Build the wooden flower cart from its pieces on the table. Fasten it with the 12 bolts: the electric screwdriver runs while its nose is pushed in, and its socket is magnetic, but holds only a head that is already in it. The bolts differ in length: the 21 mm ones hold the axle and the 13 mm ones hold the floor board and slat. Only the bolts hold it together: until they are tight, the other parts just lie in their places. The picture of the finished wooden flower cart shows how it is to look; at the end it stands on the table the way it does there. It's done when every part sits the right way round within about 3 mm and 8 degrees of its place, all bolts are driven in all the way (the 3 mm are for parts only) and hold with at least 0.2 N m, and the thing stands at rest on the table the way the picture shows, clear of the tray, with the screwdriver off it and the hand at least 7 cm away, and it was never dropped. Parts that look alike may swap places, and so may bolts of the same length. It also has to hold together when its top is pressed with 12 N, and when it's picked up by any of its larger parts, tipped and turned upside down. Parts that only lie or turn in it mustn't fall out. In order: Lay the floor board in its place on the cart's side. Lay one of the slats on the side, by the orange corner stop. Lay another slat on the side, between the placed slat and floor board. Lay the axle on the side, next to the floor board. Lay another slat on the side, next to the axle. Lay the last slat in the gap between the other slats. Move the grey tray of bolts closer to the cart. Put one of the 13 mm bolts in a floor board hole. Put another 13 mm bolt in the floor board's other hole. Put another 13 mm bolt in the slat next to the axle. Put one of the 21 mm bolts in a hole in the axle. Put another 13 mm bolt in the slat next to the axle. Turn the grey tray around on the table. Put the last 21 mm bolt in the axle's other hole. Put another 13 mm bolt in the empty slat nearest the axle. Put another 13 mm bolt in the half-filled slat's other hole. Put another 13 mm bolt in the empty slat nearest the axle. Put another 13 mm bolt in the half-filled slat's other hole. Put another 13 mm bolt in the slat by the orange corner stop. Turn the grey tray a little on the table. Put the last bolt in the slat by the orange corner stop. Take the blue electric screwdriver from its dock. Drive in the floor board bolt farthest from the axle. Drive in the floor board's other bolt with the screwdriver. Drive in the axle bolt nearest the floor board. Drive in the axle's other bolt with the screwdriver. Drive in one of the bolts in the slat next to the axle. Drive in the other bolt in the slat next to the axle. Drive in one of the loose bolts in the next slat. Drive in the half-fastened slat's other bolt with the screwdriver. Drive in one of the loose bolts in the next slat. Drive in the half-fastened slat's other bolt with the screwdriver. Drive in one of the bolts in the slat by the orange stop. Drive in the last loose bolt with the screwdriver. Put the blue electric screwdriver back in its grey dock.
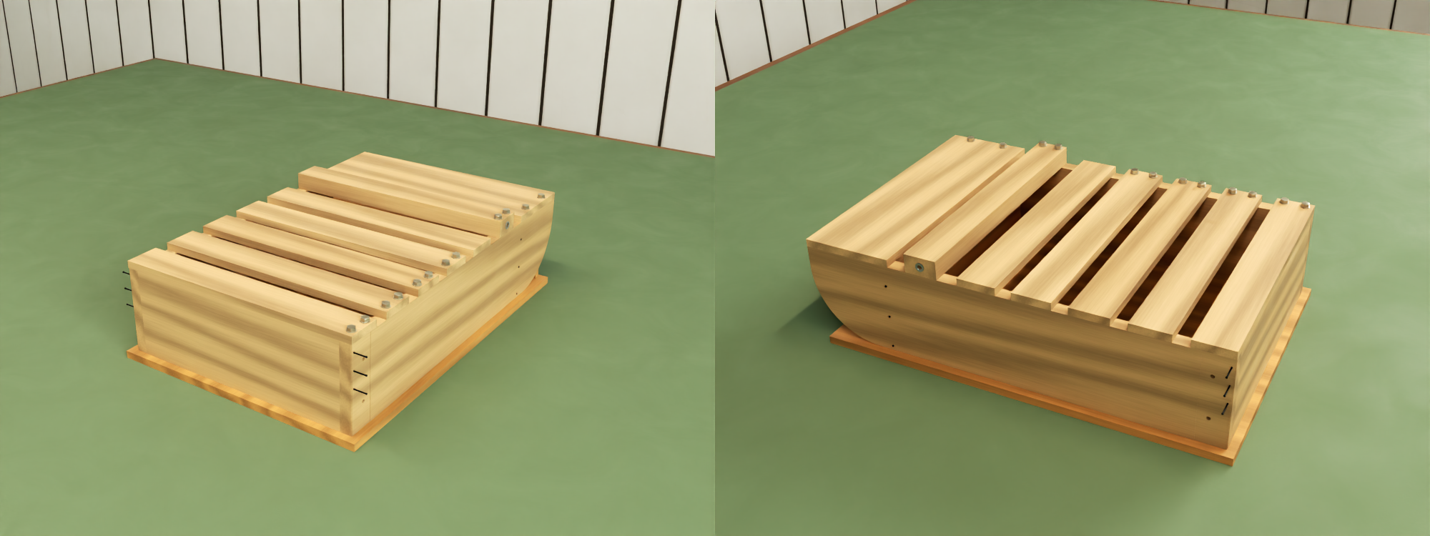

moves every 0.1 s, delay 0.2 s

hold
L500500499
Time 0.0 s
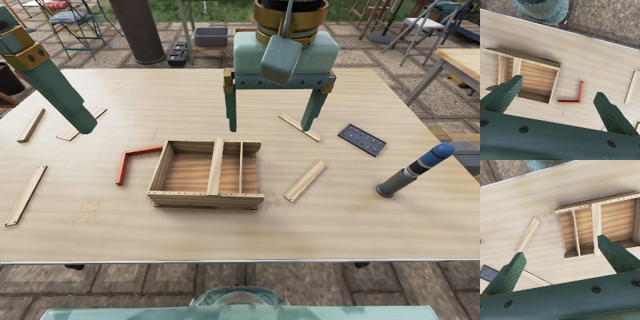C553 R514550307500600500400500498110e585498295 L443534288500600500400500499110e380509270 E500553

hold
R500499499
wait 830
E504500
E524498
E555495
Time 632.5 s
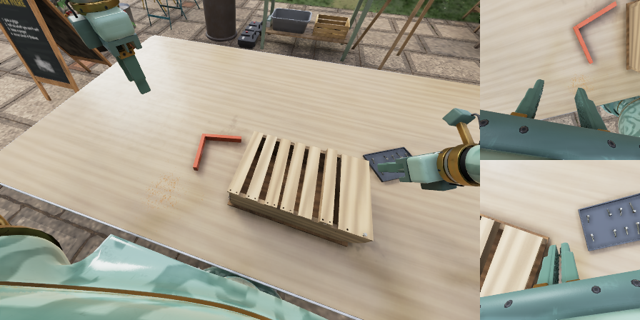C557 R585591304489591540598503520006e632543222 L444554336500600499567500426049e384510298 E518557

R463490462472500495500
R463490461472500495500
R463491462472500495500
R464494463473500495500
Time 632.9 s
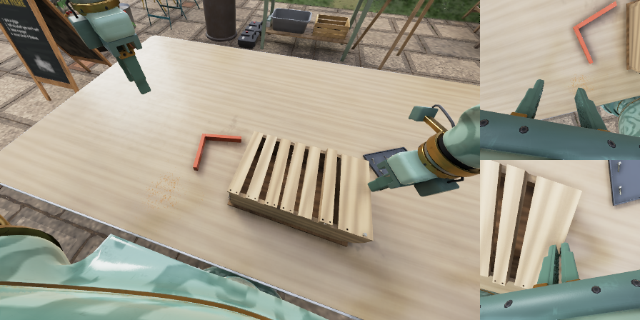C557 R569587288496600501598504519006e627538241 L444554336500600499567500426049e384510298 E518557

R467497466475500496500
R473501474480500497500
R481505482486500498500
R489509490492500499500
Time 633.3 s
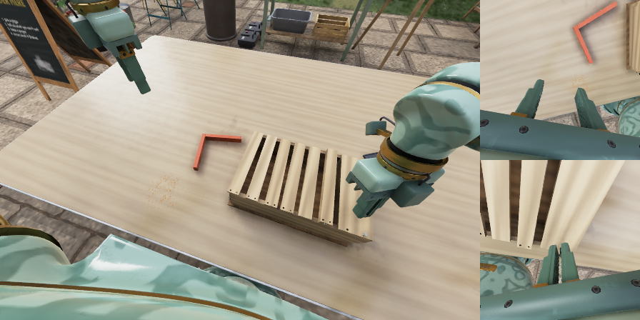C557 R556585274503594467598503517006e618538257 L444554336500600499567500426049e384510298 E518557

R495511495
R498509499
R499505500
hold
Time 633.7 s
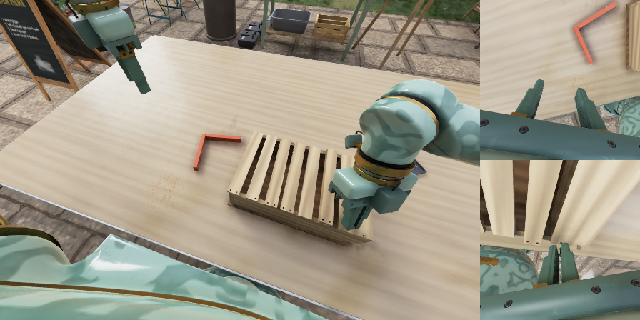C557 R553589271504592460598504517006e615541260 L444554336500600499567500426049e384510298 E518557

R500501500
hold
hold
hold
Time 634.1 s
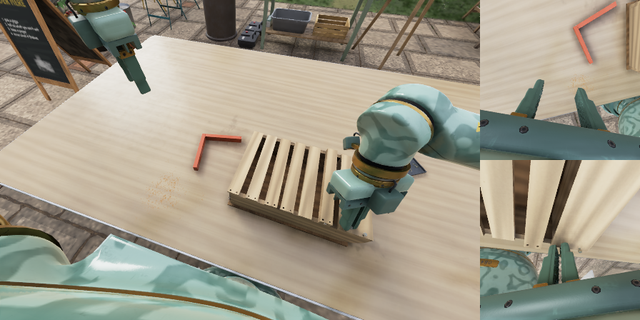C557 R553590272503592460598504517006e615542260 L444554336500600499567500426049e384510298 E518557

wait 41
R500501500
R501502501
hold
R500501499
hold
R501500498
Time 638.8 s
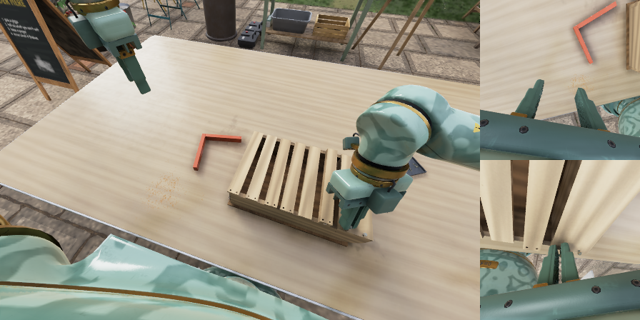C557 R553591272503592460598504517006e615542260 L444554336500600499567500426049e384510298 E518557

R500501498
hold
R500500499
hold
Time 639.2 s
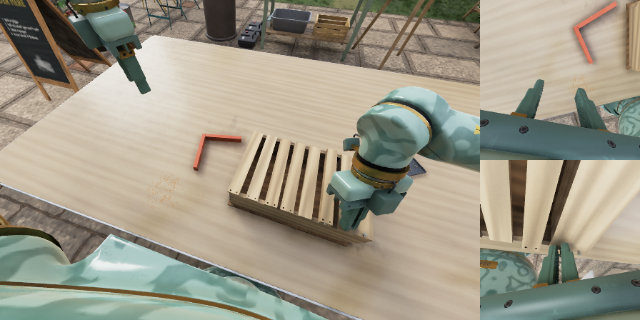C557 R553591272504592460598504517006e615542260 L444554336500600499567500426049e384510298 E518557

R501499500
hold
R500500500
R499500500
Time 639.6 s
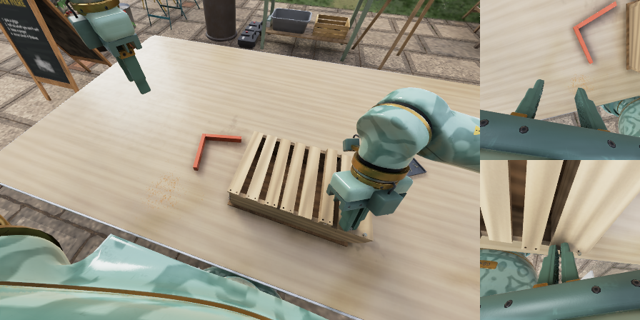C557 R553591272503592460598504517006e616542259 L444554336500600499567500426049e384510298 E518557

hold
R500501499
hold
hold
